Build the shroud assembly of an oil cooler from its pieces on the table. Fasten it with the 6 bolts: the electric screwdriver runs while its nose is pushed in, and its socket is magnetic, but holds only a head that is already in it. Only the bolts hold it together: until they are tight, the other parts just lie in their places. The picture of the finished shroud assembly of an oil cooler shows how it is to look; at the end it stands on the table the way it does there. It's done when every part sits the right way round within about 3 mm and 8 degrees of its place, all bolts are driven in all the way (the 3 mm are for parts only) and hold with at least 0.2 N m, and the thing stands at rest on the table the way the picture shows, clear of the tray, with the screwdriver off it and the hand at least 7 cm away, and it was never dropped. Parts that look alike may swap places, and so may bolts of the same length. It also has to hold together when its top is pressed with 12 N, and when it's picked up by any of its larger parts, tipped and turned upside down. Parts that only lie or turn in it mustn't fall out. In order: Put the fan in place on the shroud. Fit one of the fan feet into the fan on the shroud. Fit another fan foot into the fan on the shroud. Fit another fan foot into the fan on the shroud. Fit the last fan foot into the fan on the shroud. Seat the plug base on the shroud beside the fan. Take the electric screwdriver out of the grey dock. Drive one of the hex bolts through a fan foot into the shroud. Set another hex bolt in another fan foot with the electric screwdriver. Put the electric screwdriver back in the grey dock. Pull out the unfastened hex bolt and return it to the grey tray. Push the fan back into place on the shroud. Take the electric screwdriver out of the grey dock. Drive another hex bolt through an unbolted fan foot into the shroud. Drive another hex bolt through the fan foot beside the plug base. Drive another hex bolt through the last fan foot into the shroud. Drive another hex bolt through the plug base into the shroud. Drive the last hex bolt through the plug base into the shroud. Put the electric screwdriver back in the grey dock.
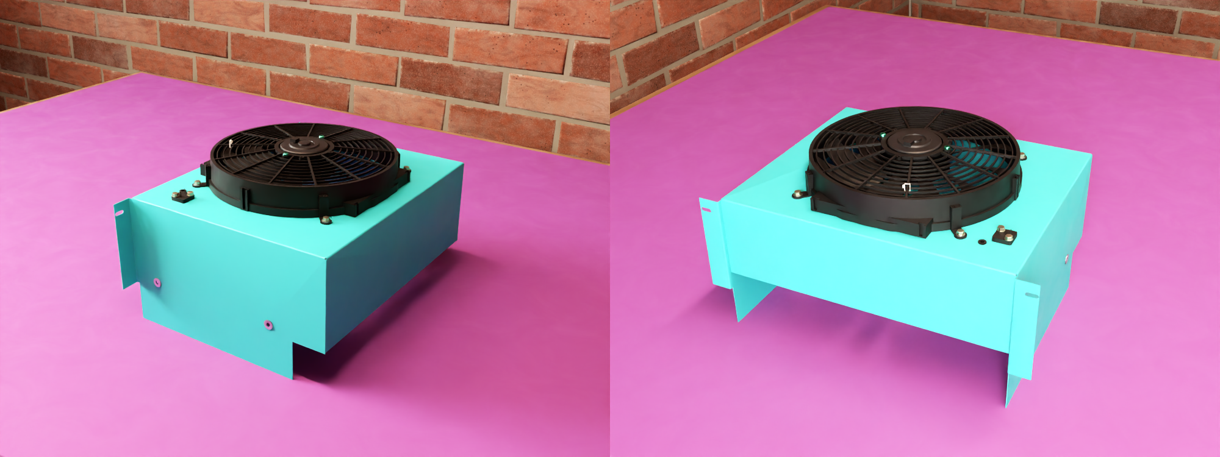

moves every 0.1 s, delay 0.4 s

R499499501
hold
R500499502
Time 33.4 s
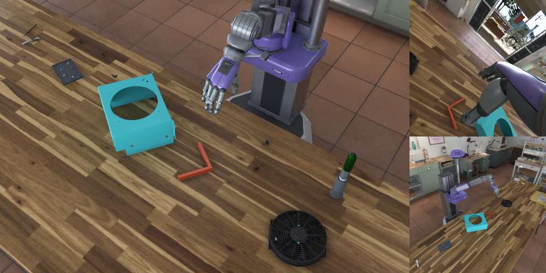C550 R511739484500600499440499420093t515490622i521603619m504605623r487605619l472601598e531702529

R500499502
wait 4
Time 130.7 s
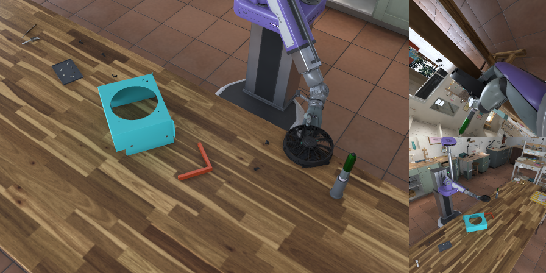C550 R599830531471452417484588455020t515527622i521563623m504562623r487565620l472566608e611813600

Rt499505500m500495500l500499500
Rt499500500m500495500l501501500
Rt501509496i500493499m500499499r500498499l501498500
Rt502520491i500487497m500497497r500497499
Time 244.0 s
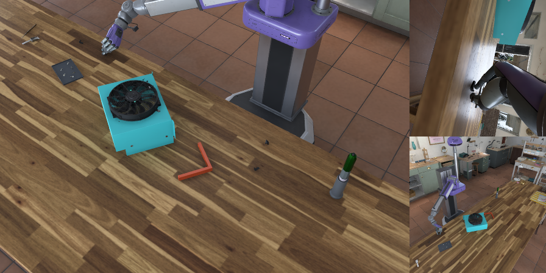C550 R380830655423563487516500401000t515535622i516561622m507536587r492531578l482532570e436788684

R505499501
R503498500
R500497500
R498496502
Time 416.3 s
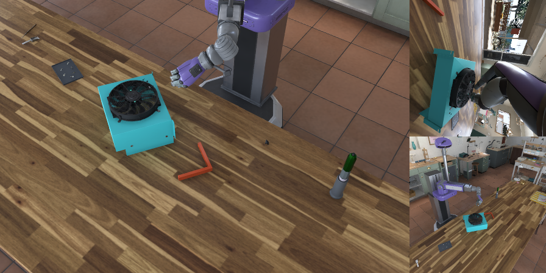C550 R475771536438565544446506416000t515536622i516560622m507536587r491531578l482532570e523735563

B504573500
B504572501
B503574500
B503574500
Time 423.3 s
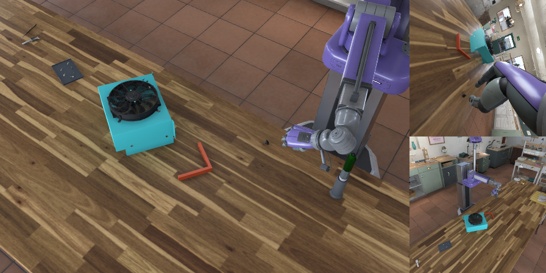C550 R569799487497590544407481531008t515528622i515567623m507536587r491531578l482532570e606754482

R492512520495518502500
R492512520495519502500
R492512519495518503500
R492512518495518503500
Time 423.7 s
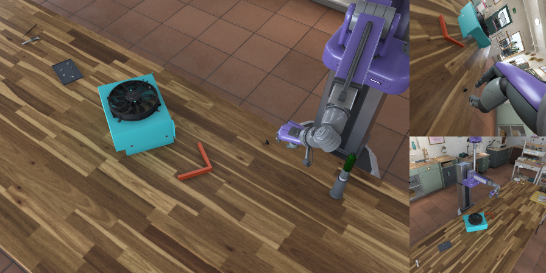C550 R566804495503594535419482556008t515528622i515567623m507536587r491531578l482532570e599757487

R492511517495518502500
R492511517495519502500
R493512516495519503500
R494513515495518503500
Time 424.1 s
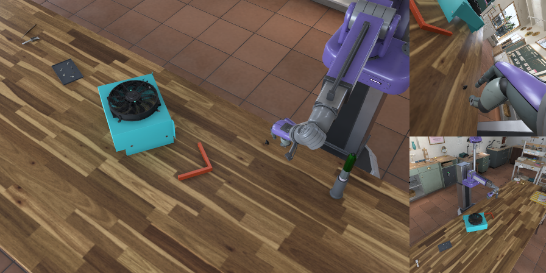C550 R563810502508596526438484577008t515528622i515567623m507536587r491531578l482532570e591760491

R494513515495518503500
R494512514495519502500
R495512512495519502500
R496512511496518502500
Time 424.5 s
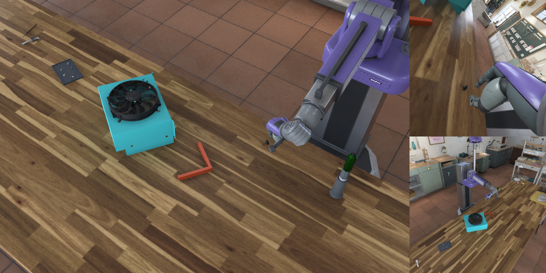C550 R560815509510598516462489592008t515528622i515567623m507536587r491531578l482532570e582763497

R497511509496517502500
R498510507497514502500
R499507505497510501500
R500503502498505500500
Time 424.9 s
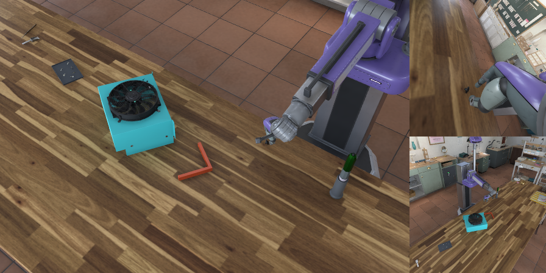C550 R558821513509599506488495599008t515528622i515567623m507536587r491531578l482532570e575766502

R500500501500502500500
hold
hold
hold
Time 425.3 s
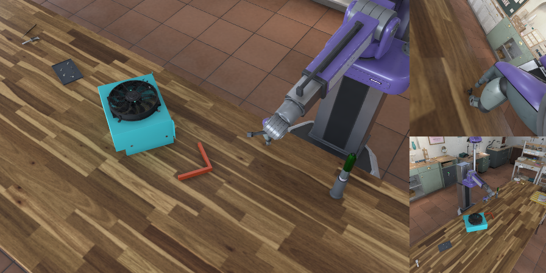C550 R557825516508600500507499600008t515528622i515567623m507536587r491531578l482532570e571768505

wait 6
R500501501
R500507504
R500512506
R501512505
R501508502
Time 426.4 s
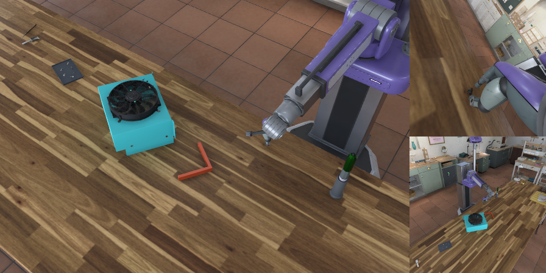C550 R557825516508600501507499600008t515528622i515567623m507536587r491531578l482532570e571768505

R500504500
hold
hold
hold
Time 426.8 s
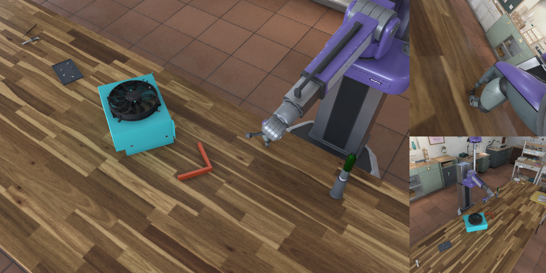C550 R557830517508600501507499600008t515528622i515567623m507536587r491531578l482532570e571772506

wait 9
Rt500501500i500499500
Rt500505500i500495499
Rt500506500i501494499
Rt500505500i500497500
Rt500505500i500501500
Rt501502499i500503500
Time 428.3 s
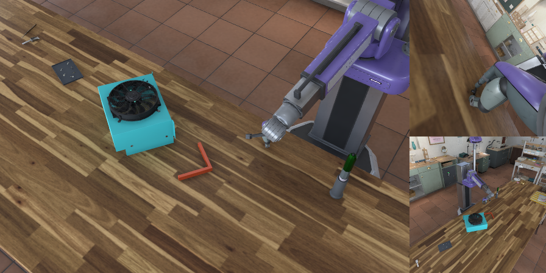C550 R557830517508600501507499600006t515530622i515565623m507536587r491531578l482532570e571773506

Rt501505498i501497500m500499497r500499497l501500498
Rm500498496r500499496l502499496
Rt500507498i500494499m500498496r500499496
Rm500498496r500499496l501499496
